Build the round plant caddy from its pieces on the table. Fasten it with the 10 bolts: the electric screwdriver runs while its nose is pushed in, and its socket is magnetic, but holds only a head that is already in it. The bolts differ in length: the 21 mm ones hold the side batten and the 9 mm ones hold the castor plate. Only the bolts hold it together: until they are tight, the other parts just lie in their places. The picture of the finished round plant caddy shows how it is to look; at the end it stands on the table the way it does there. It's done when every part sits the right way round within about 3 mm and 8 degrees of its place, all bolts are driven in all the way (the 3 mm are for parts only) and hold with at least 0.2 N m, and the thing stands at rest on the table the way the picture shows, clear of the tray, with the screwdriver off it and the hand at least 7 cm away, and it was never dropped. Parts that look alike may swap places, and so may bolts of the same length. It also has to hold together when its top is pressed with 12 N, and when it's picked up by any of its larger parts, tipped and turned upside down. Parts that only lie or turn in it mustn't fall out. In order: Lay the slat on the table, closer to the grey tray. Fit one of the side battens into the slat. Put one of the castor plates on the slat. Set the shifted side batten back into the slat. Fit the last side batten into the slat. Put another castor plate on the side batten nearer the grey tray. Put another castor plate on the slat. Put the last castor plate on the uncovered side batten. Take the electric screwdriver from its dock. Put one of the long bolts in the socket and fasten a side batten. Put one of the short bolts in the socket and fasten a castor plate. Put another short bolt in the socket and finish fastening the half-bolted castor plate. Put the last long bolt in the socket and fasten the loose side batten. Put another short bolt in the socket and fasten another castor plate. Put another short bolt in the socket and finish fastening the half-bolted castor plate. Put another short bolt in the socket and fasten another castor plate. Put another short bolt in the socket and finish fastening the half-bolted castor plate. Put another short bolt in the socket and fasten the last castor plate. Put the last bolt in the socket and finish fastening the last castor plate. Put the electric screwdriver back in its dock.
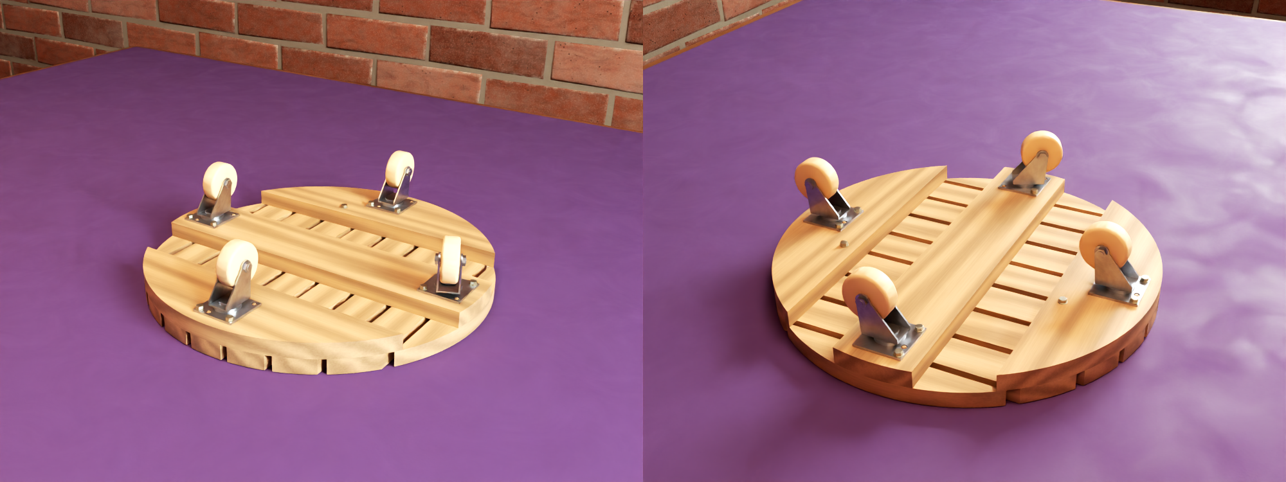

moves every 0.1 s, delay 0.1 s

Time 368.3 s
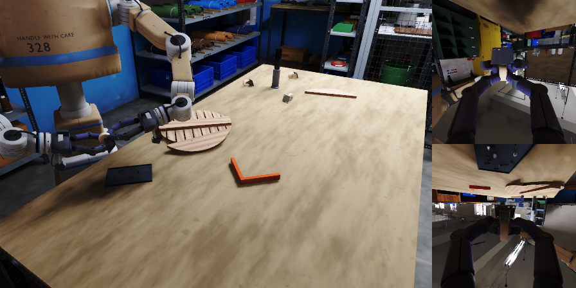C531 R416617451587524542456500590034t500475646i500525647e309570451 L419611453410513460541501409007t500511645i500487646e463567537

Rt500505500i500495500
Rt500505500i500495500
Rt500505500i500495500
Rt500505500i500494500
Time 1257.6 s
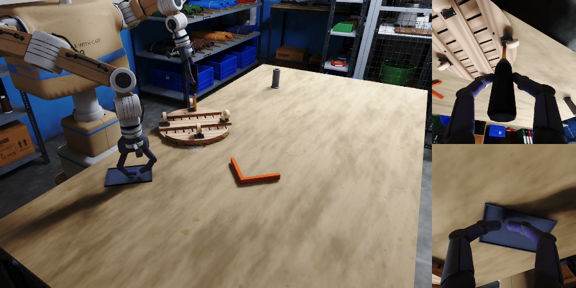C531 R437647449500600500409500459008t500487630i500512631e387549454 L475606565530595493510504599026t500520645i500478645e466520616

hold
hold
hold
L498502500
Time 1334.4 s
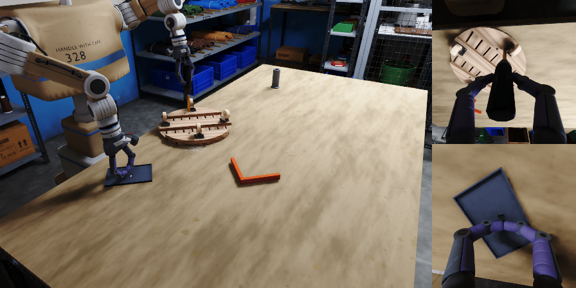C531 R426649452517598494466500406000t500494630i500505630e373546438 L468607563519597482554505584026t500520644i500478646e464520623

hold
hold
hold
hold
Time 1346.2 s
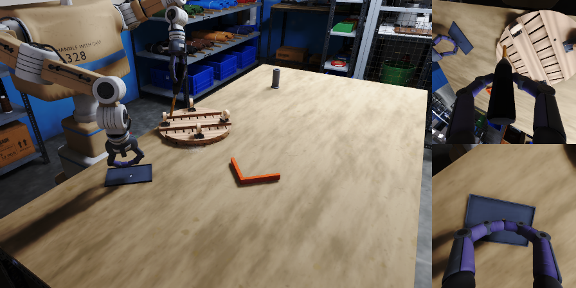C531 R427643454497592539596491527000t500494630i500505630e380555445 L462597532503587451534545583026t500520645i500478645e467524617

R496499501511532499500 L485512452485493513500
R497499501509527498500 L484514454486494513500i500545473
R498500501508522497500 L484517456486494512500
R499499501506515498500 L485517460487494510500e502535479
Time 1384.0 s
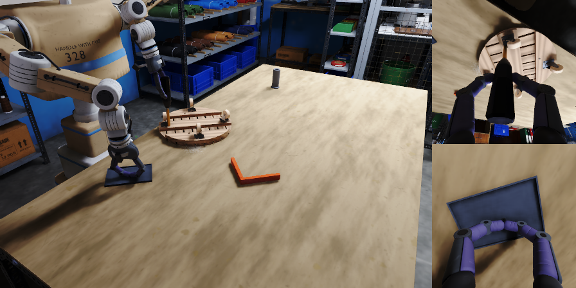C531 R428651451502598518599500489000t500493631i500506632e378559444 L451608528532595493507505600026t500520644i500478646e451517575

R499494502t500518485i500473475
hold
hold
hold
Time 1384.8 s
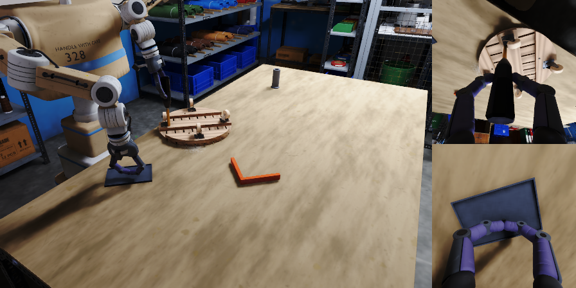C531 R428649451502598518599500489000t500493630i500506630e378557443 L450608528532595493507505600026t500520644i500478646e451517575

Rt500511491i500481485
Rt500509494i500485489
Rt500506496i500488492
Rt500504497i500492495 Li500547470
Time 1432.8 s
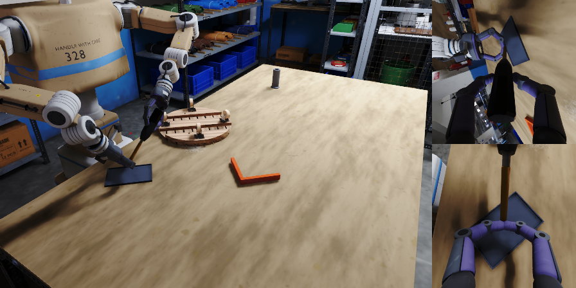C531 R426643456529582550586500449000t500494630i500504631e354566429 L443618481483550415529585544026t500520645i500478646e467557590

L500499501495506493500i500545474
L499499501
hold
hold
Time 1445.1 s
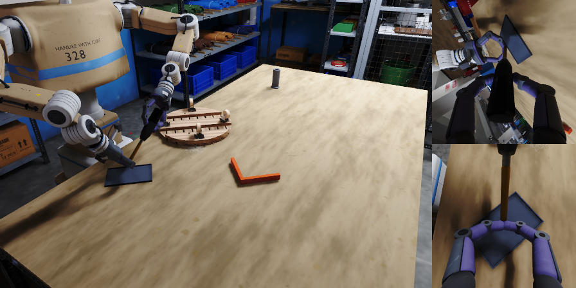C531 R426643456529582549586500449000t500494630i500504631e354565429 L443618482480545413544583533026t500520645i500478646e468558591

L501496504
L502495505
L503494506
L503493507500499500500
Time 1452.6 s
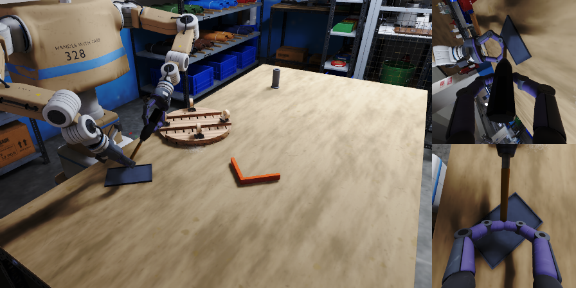C531 R427643456529582549586500449000t500494630i500504631e354565429 L443618482482546413538585537026t500520645i500478646e467558591

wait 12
Li500546471
hold
hold
hold
hold
hold
hold
hold
hold
hold
Lt500469484
hold
hold
hold
hold
hold
hold
hold
hold
R499499502t500501500i500497498
Rt500499500i500501500
Rt500497500i500503500
Rt500496500i500504500
hold
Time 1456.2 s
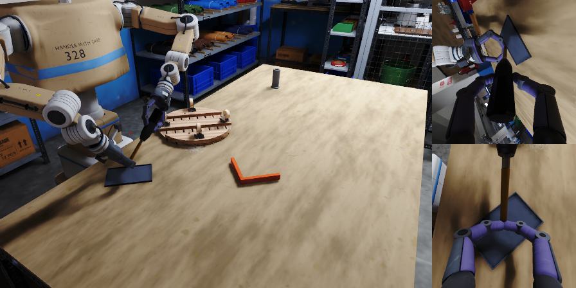C531 R427643456529582549586500449000t500493630i500505631e354565429 L443618482482546413538585537026t500521645i500478646e467558591

Rt500498500
hold
Rt500499500
Rt500498500i500502500
Rt500498500
Rt500498500
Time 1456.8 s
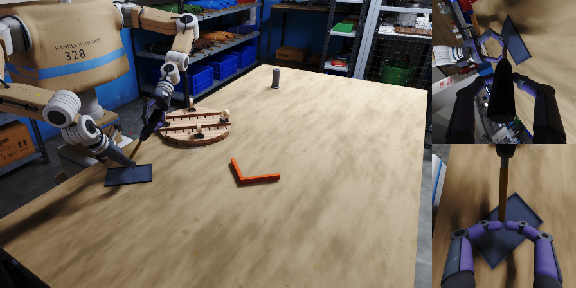C531 R427643456529582549586500449003t500489630i500509631e354565429 L443618482482546413538585537026t500521645i500478646e467558591

Rt500498500i500502500
Rt500497500i500502500
hold
R499497501t500500501i500501499
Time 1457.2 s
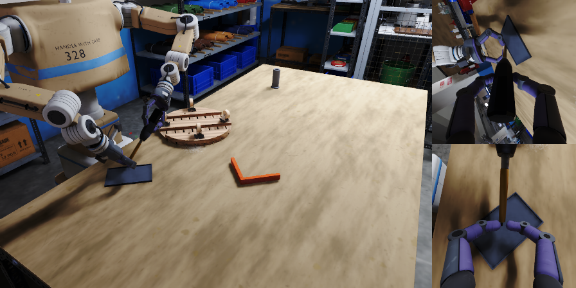C531 R427643456529582549586500449009t500486630i500511631e354565429 L443618482482546413538585537026t500521645i500478646e467558591

R498496500t500502500
R498494499 L500497502
R498492499 L501495504
R498491499 L504492508
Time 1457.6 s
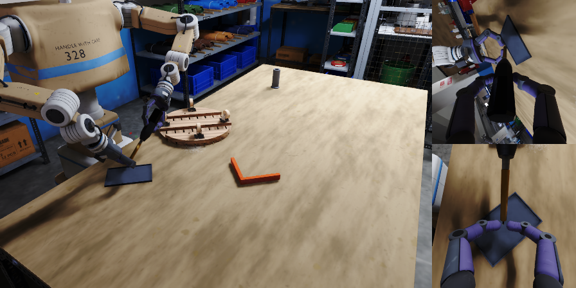C531 R426642455529582549586500449008t500487630i500512630e354565428 L443618482482546413538585537026t500521645i500478646e467558591

R498490499 L507489512
R498488500499500500500 L508484518501500499500
R498486501498499499500 L507479523504499498500e506474516
R497484500496496498500 L505475529509497497500
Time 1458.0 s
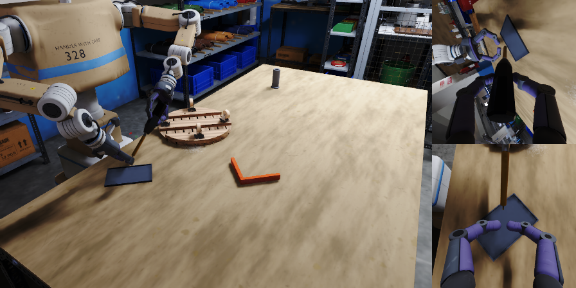C531 R426637454530582549586499449008t500487630i500512630e353563428 L446613488483548414539584538026t500521645i500478646e469555596

R496482499493492496500 L504472534513496495500
R496479499489488494500 L499471536518494493500
R497477498485485492500 L494471538524492491500
R497476495481481490500 L490476537528491490500e473432478
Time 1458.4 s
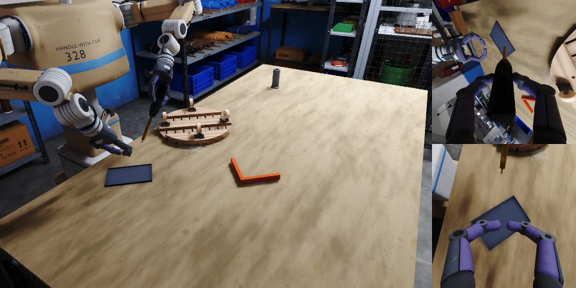C531 R425630453530586541592486463008t500487630i500512630e350558426 L447603503494567426542569559026t500521645i500478646e470536603

R497475493479478490500 L490482536529489489500
R497472492477476491500 L492488535529489488500
R497470492476476492500e501473501 L493495531527490489500
R496470494477476494500 L495501525522491491500e467480465
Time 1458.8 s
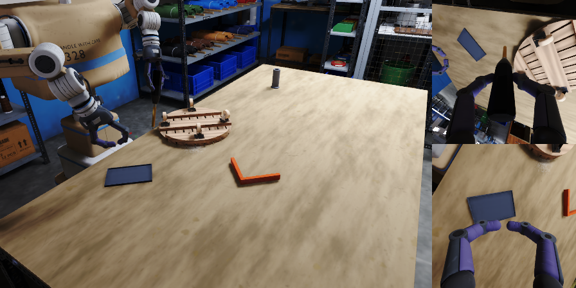C531 R424619448532592523594466503008t500487630i500512630e349549425 L444597518515590459539532586026t500520645i500478646e456510592

R495468495476475495500e502467504 L496505519517493493500
R492468496475475497500e500460506 L497509515512496496500
R490463498476475499500e499454510 L499506509506498497500
R487466499477476501500e498455513 L500506506503499499500
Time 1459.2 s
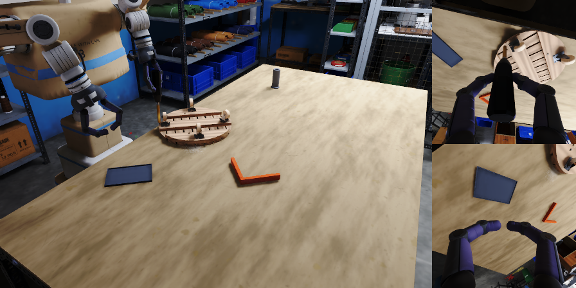C531 R422605444535594502581469549008t500487630i500512630e348535426 L443600526525595482533509594026t500520645i500478646e446504580

R487465498478477502500e496454516 L500502504
R488468498480480503500 L500500502
R490474500484484503500e497473513
R492480500488488502500
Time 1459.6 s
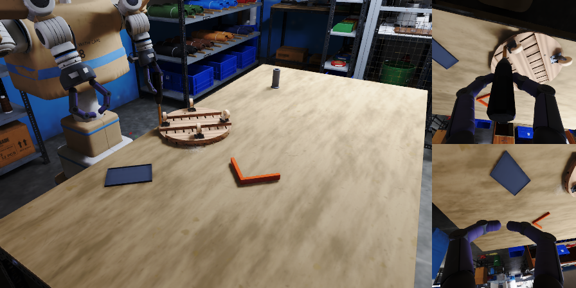C531 R417591442535592483560491579008t500487630i500512630e345517431 L443602527526595484533507594026t500520645i500478646e446506578

R494486501492492501500e497484509
R496491501495496501500
hold
hold
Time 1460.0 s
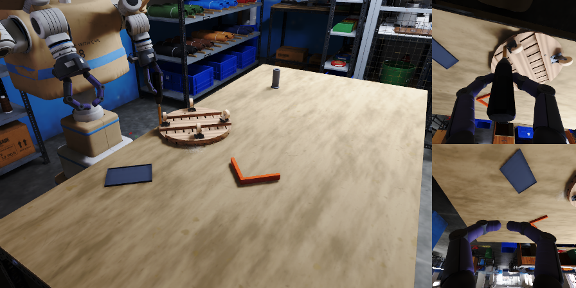C531 R415586441536590477552501586008t500487630i500512630e343509435 L443602526526595484533507594026t500520645i500478646e446506578

hold
hold
hold
hold
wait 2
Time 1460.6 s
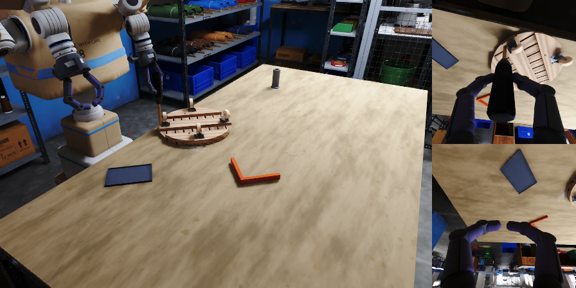C531 R415586441536591477552501585008t500487630i500512630e343509435 L443602526526595484533507594026t500520645i500478646e446506578

hold
hold
hold
hold
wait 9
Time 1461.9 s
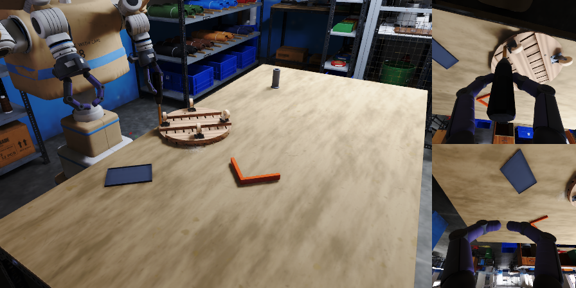C531 R415586441536591477552501585008t500487630i500512630e343509435 L443602526526595484533507594026t500520645i500478646e446506578

hold
hold
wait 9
L499498502
L501499505
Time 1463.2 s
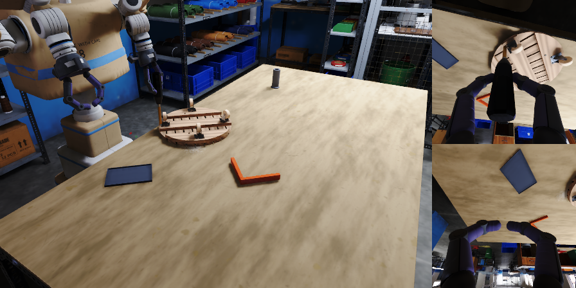C531 R415586441536591477552501585008t500487630i500512630e343509435 L443602526526595484533507594026t500520645i500478646e446506578

L502499506
L501499505
L500499502
L499500501
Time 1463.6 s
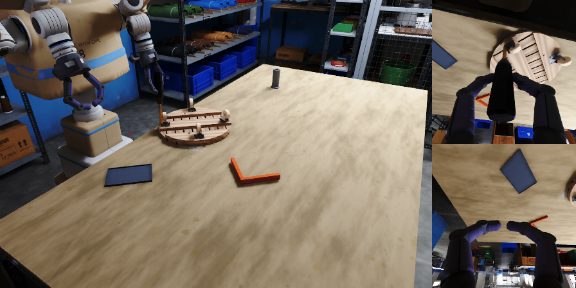C531 R415586441536591477552501585008t500487630i500512630e343509435 L444603528526595484533507594026t500520645i500478646e446506579

L499500501
L499500502
L500500502
L500500502
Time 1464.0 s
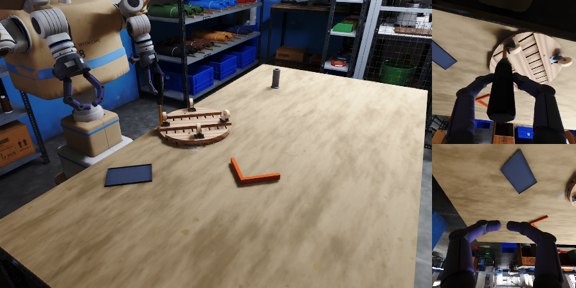C531 R415586441536591477552501585008t500487630i500512630e343509435 L443603528526595484533507594026t500520645i500478646e447506579

hold
L499499501
hold
hold
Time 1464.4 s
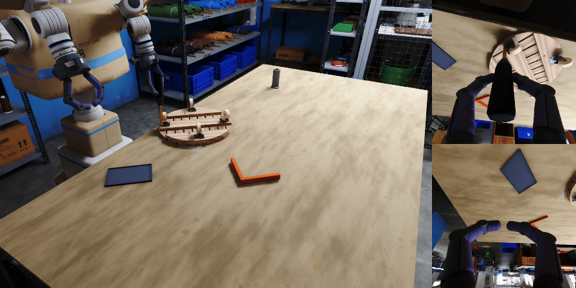C531 R415586441536591477552501585008t500487630i500512630e343509435 L443604528526595484533507594026t500520645i500478646e447507578

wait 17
Li500546470
hold
hold
hold
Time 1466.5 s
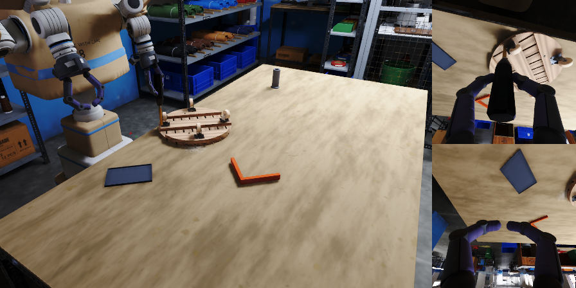C531 R415586441536591477552501585008t500487630i500512630e343509435 L443604528526595484533507594026t500520645i500478646e447507578

hold
hold
hold
hold
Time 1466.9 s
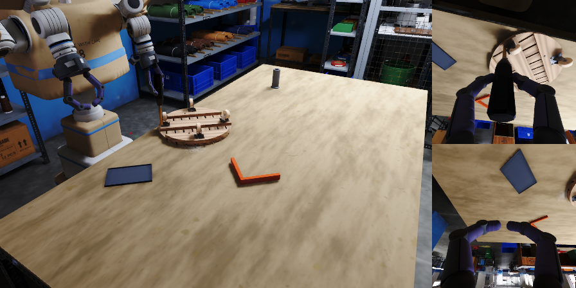C531 R415586441536591477552501585008t500487630i500512630e343509435 L443604528526595484533507594026t500520645i500478646e447507578

hold
hold
hold
hold
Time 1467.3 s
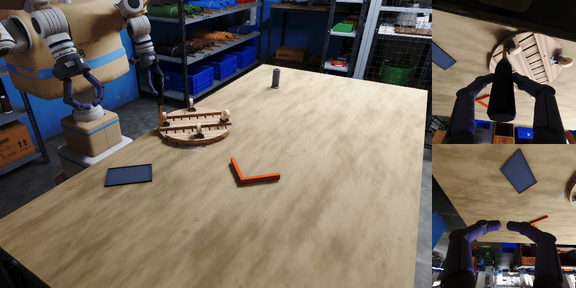C531 R415586441536591477552501585008t500487630i500512630e343509435 L443604528526595484533507594026t500520645i500478646e447507578

hold
L500498502
L500499502
L500500502
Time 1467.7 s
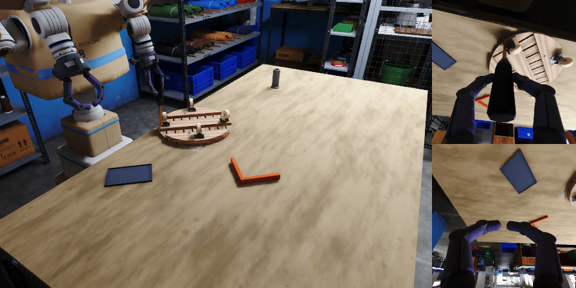C531 R415586441536591477552501585008t500487630i500512630e343509435 L444604528526595484533507594026t500520645i500478646e447507578

L499500501
L499500501
hold
L499499502
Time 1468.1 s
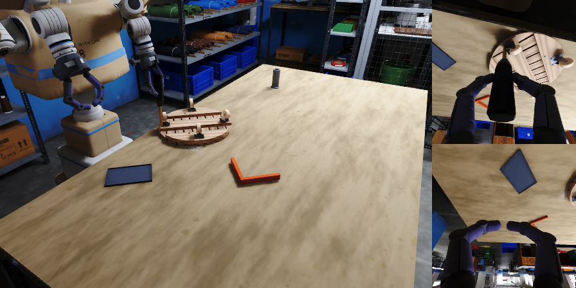C531 R415586441536591477552501585008t500487630i500512630e343509435 L444605528526595484533507594026t500520645i500478646e447507578

hold
hold
hold
hold
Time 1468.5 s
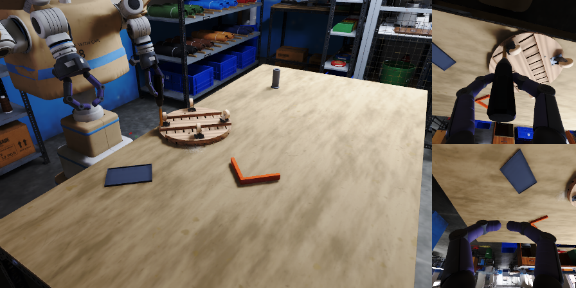C531 R415586441536591477552501585008t500487630i500512630e343509435 L443605528526595484533507594026t500520645i500478646e447507578

hold
hold
hold
hold
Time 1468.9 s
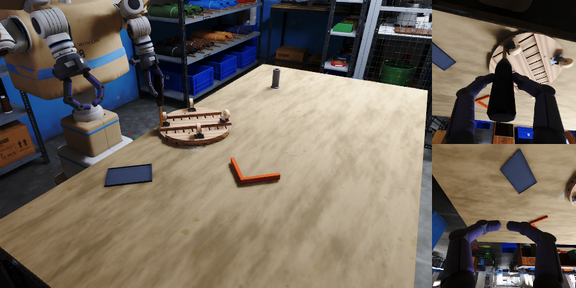C531 R415586441536591477552501585008t500487630i500512630e343509435 L443605528526595484533507594026t500520645i500478646e447507578

hold
hold
hold
hold
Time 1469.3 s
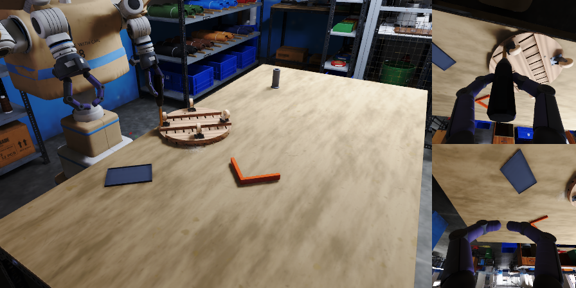C531 R415586441536591477552501585008t500487630i500512630e343509435 L443605528526595484533507594026t500520645i500478646e447507578

hold
hold
hold
hold
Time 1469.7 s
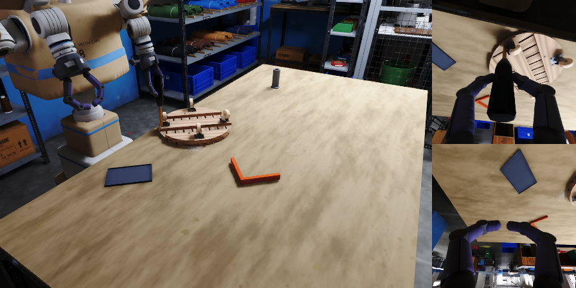C531 R415586441536591477552501585008t500487630i500512630e343509435 L443605528526595484533507594026t500520645i500478646e447507578

hold
hold
hold
hold
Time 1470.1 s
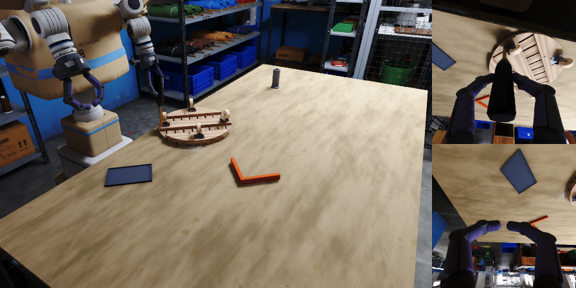C531 R415586441536591477552501585008t500487630i500512630e343509435 L443605528526595484533507594026t500520645i500478646e447507578

hold
hold
hold
hold
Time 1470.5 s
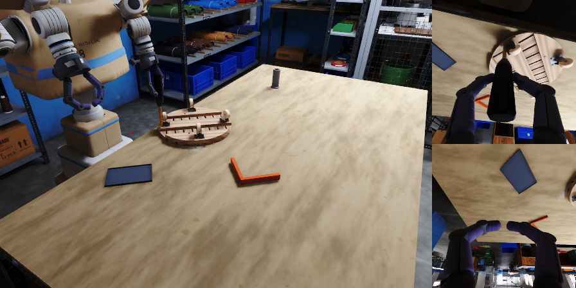C531 R415586441536591477552501585008t500487630i500512630e343509435 L443605528526595484533507594026t500520645i500478646e447507578

hold
hold
hold
hold
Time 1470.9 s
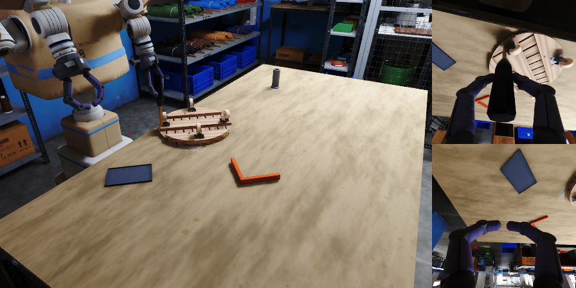C531 R415586441536591477552501585008t500487630i500512630e343509435 L443605528526595484533507594026t500520645i500478646e447507578

hold
L500501502
L500502502
L499502501
